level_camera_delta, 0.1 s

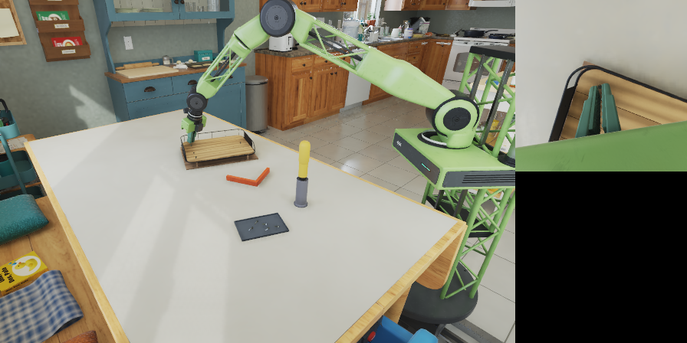R -321 565 1371, -27 94 22, 60 -1 80, 6. Base. Camera 600, 0 47 89, 100 1 0

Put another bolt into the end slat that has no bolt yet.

R500500500500500500514
